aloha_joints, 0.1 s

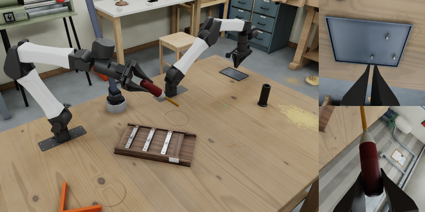R joints 47 -24 120 10 96 43, 318 -9 281, 73 62 -28, -35 69 63, 35. L joints -85 50 50 72 90 3, 107 761 41, 2 13 -99, -100 5 -1, 9. Camera 1027 -463 782, -67 47 -58, 59 81 -2
[-1.475, 0.874, 0.879, 1.254, 1.563, 0.046, 0.12, 0.815, -0.424, 2.096, 0.180, 1.679, 0.745, 0.46]

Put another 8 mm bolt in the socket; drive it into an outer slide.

[-1.482, 0.874, 0.916, 1.218, 1.563, 0.040, 0.12, 0.815, -0.424, 2.096, 0.180, 1.679, 0.745, 0.40]
